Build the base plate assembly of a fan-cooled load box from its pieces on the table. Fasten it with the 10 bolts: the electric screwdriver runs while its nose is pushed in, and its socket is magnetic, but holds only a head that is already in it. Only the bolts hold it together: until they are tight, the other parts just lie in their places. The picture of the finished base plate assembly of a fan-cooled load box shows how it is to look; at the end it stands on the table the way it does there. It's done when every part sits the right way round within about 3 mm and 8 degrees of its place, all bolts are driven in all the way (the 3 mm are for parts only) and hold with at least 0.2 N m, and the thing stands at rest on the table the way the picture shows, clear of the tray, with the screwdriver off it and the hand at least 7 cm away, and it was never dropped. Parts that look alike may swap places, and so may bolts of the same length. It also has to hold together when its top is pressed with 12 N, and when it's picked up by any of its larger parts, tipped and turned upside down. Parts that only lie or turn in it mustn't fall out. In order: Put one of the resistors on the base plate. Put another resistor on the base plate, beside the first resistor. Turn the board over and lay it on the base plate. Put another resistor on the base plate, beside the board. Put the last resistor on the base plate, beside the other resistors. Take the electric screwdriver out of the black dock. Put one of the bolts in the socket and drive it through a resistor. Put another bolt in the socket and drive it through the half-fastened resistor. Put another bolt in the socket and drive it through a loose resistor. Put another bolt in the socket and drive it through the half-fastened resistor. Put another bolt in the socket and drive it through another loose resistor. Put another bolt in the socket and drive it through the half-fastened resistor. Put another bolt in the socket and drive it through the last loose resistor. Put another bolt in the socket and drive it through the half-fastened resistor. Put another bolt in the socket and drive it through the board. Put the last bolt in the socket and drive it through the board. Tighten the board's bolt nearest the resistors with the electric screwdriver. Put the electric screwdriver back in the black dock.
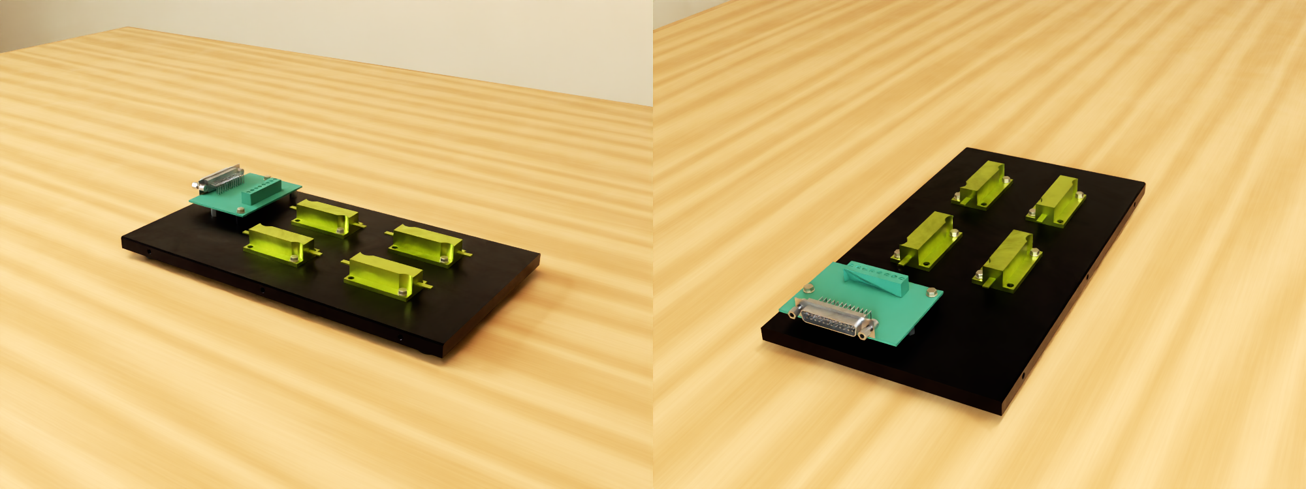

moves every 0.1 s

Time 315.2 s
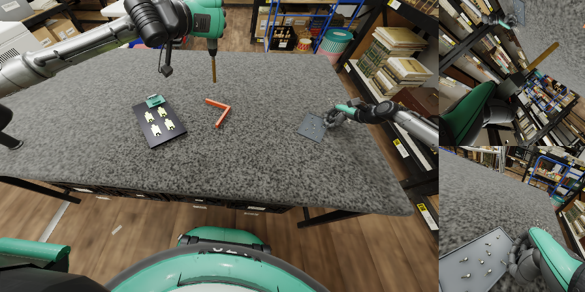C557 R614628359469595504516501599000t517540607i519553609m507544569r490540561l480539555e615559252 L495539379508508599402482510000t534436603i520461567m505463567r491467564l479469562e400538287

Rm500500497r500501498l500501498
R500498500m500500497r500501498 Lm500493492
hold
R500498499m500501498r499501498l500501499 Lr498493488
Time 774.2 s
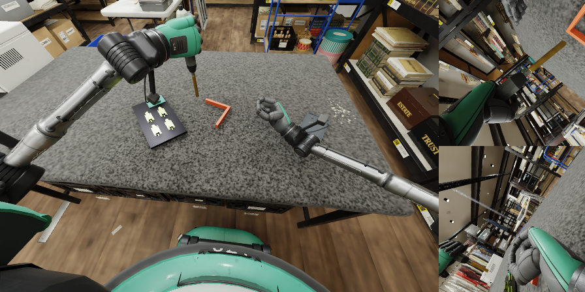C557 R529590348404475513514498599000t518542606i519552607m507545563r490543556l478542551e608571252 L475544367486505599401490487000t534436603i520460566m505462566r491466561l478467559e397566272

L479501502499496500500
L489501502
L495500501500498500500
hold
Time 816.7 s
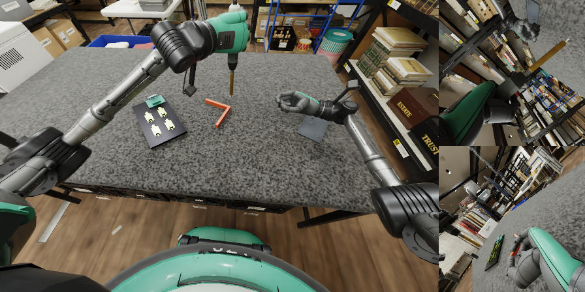C557 R553595353404512473474506596002t518534606i519560608m506543574r490540566l479539560e592579261 L507542367506505600401489507000t534436603i520460566m506462566r490465562l478467558e414568285

R540514503503507466500i500499500 L449506508499487500500m499493493l500492489
R540515505503507466500t500501500 L449509508499487500500
R539515505503507466500 L449511509499486500500
R538514506503507465500 L449515509500486500500
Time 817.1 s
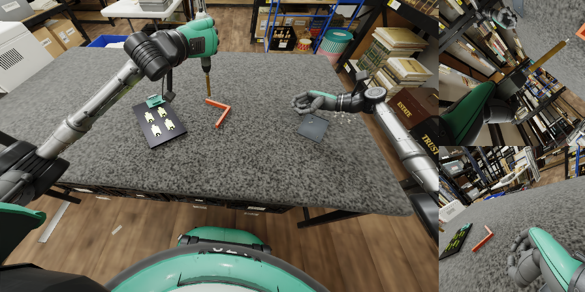C557 R570603355418555484488511599001t518535606i519559608m506543574r490540566l479539560e603573256 L485546371489505599401490489000t534436603i520460566m505462566r490465562l478467558e404569278

R537514505503507465500 L449516508500486500500
R537515505503507465500 L449517508500487500500
R536516505503507466500 L449518510499487500500
R536516506503507466500 L450521510499487500500
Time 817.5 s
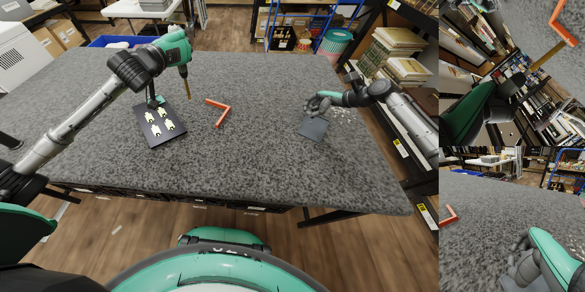C557 R586611358452587493503510599001t518535606i519559608m506543574r490540566l479539560e610567253 L464554374471505596405490472000t534436603i520460566m505462566r490465562l478467558e397570269

R536518507503507466500e509488498 L452523510499487500500
R533516507503507469500 L452525509500487500500
R528516506502506473500 L452525509500488500500i501492493l501492489
R521512504502504480500 L452525508500490501500l500492489
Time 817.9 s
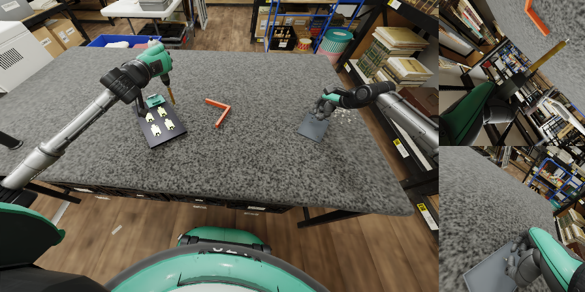C557 R600618361490600499514503599001t518535606i519559608m506543574r490540566l479539560e612563253 L444563378456505590410490457000t534436603i520460566m505462566r490465562l478467558e393572261

R513509502501502486500 L453524508499492501500
R507505500501501493500 L458523507499495500500
R502502500500501497500 L465521507500497499500l501493490
L474519505
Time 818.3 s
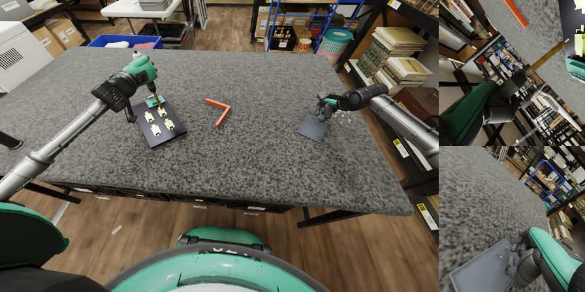C557 R604620361500600500516500599001t518535606i519559608m506543574r490540566l479539560e612564253 L428573381451505587413489451000t534436603i520460566m505462566r490465562l478467558e390572255

L483517503
L492512500
L498508499499499500500
L501504498i501492492r500493492
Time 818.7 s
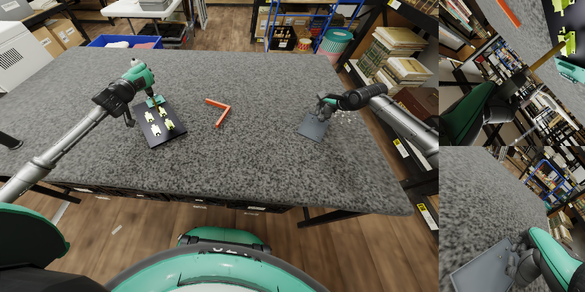C557 R603620361500600499516501599001t518535606i519559608m506543574r490540566l479539560e612564253 L424578381450505586414489451000t534436603i520460566m505462566r490465562l478467559e391574253

Ll500493490
hold
hold
Lr499493493
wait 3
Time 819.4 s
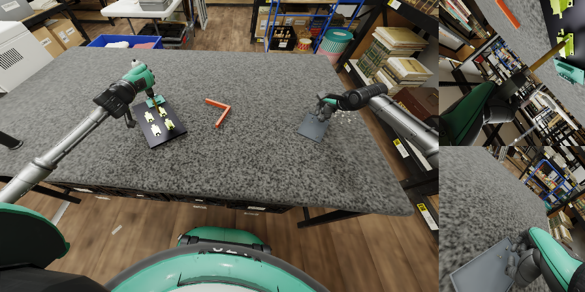C557 R603620361500600499516501599001t518535606i519559608m506543574r490540566l479539560e612564253 L425578381450505586414489450000t534436603i520460566m505462566r491466561l478467558e391575253

hold
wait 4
Lr499493493
hold
hold
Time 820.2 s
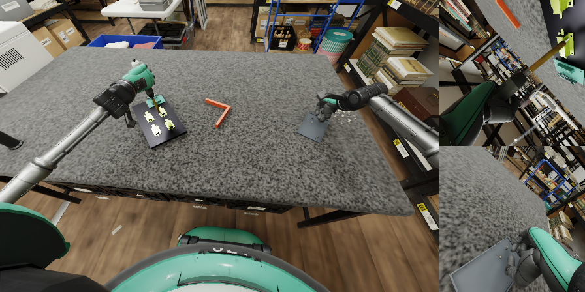C557 R603620361500600499516501599001t518535606i519559608m506543574r490540566l479539560e612564253 L425578381450505586414489450000t534436603i520460566m505462566r491466561l478467558e391575253

hold
L501501500
L501502500
L501503500
L500502500
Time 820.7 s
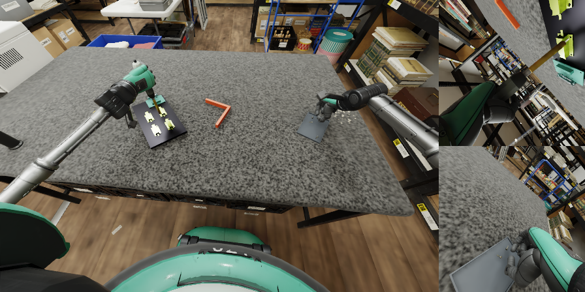C557 R603620361500600499516501599001t518535606i519559608m506543574r490540566l479539560e612564253 L425579381450505586414489451000t534436603i520460566m505462566r491466561l478467558e392575253

L500502500
L500501500
L500501500
L501501499
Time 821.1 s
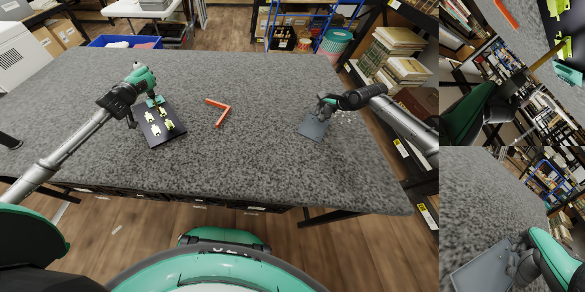C557 R603620361500600499516501599001t518535606i519559608m506543574r490540566l479539560e612564253 L425580381450505586414489450000t534436603i520460566m505462566r491466561l478467558e392576253

L501501499
hold
hold
hold
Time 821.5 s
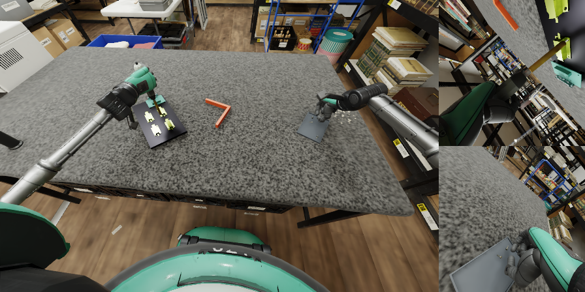C557 R603620361500600499516501599001t518535606i519559608m506543574r490540566l479539560e612564253 L425581381450505586414489451000t534436603i520460566m505462566r490466561l478467558e392576252

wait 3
L500499499500500499500
L501500499
L501501499
L501502500
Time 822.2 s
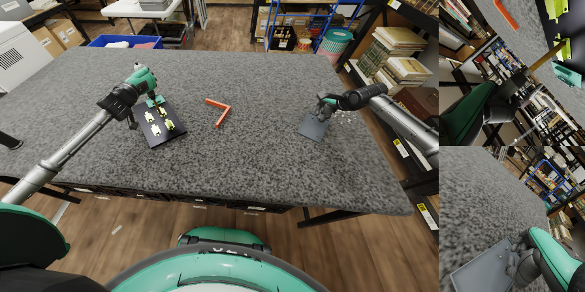C557 R603620361500600499516501599001t518535606i519559608m506543574r490540566l479539560e612564253 L425581381450505586414489451000t534436603i520460566m505462566r490466561l478467558e393576252

L500502501
L500503501r499493494
L500503501
L500504501
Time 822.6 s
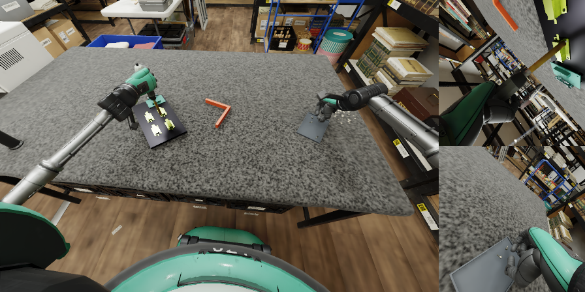C557 R603620361500600500516501599001t518535606i519559608m506543574r490540566l479539560e612564254 L425582382450505586414489451000t534436603i520460566m505462566r490465562l478467559e393577253

L500505501
L500506501m500492494
hold
Lr499493493
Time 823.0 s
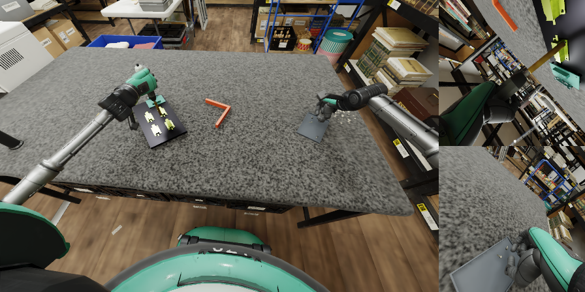C557 R603620361500600500516501599001t518535606i519559608m506543574r490540566l479539560e612564254 L425582382450506586414489451000t534436603i520460566m505461566r490465562l478467559e393577253

hold
hold
hold
L500504500m500493493
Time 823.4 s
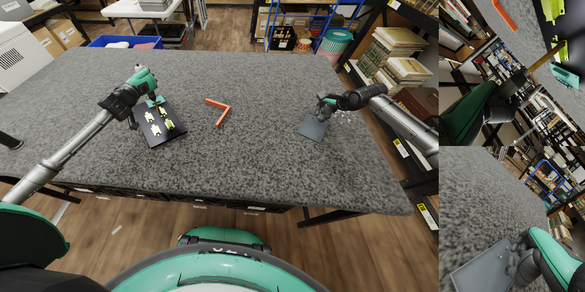C557 R603620361500600500516501599001t518535606i519559608m506543574r490540566l479539560e612564254 L425582382450506586414489451000t534436603i520460566m505461566r490465562l478467559e393576253

hold
L500505500
Lr500493493
hold
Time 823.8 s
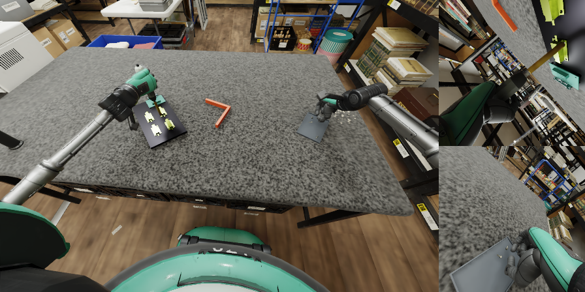C557 R603620361500600500516501599001t518535606i519559608m506543574r490540566l479539560e612564254 L425583382450506586414489451000t534436603i520460566m505462566r490465562l478467559e393577253

hold
hold
hold
hold
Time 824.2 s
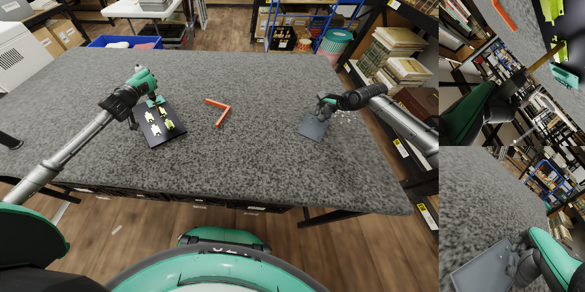C557 R603620361500600500516501599001t518535606i519559608m506543574r490540566l479539560e612564254 L425583382450506586414489451000t534436603i520460566m505462566r491465562l478467559e393577253

L501505501
hold
L500505500
L500505500
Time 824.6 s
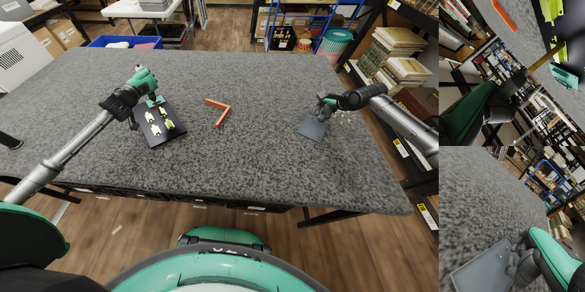C556 R604615365500600500516501599001t518535606i519559608m506543574r490540566l479539560e612559257 L426578386450506587413489451000t534436603i520460566m505462566r491465562l478467559e393572257

hold
L501506500
Ll500493490
hold
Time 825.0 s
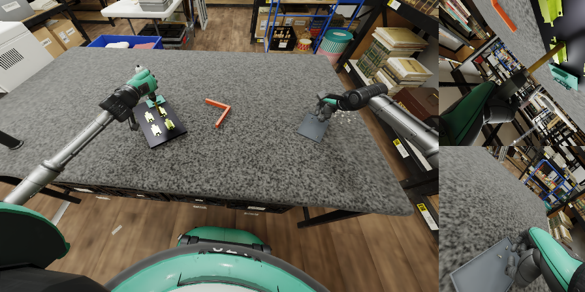C556 R604615365500600500516501599001t518535606i519559608m506543574r490540566l479539560e612559257 L426579386450506587413489451000t534436603i520460566m505462566r491465562l478467559e393572257

Lr499493493
hold
L500506501
hold
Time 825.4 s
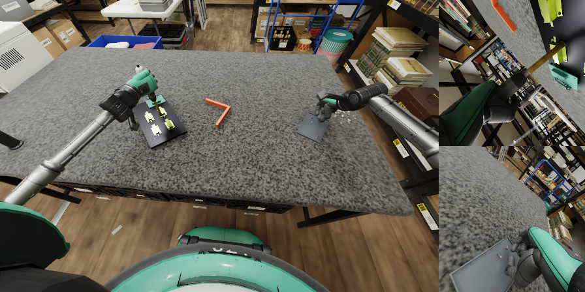C556 R604615365500600500516501599001t518535606i519559608m506543574r490540566l479539560e612559257 L426579386450506587413489451000t534436603i520460566m505462566r490465562l477467559e394573257

hold
hold
hold
hold
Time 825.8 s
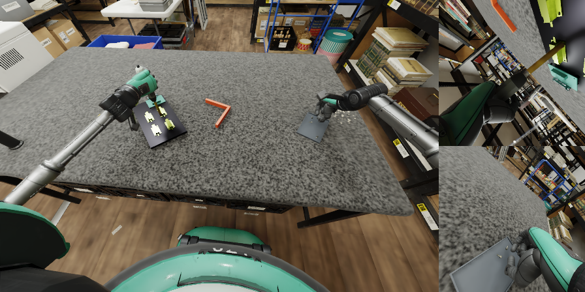C556 R604615365500600500516501599001t518535606i519559608m506543574r490540566l479539560e612559257 L426579386450506587413489451000t534436603i520460566m505462566r490465562l477467559e393572257

L501505500r499493492
hold
L501506500
hold
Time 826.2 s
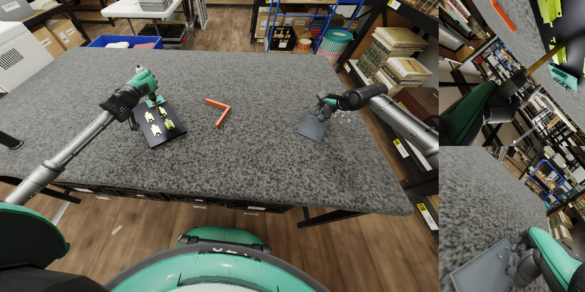C556 R604615365500600500516500599001t518535606i519559608m506543574r490540566l479539560e612559257 L426579386450506587413489451000t534436603i520460566m505462566r490466561l477467559e394573257

hold
L500505500
Lm500493493
L500506500
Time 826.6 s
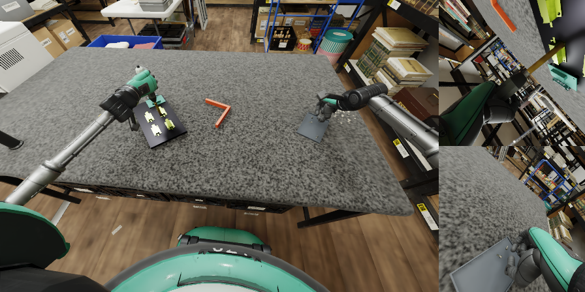C556 R604615365500600500516501599001t518535606i519559608m506543574r490540566l479539560e612559257 L426579386450506586414489451000t534436603i520461565m505462565r490466561l477467558e394573257

L501506500i501491493
Lr500493493l501493490
hold
hold
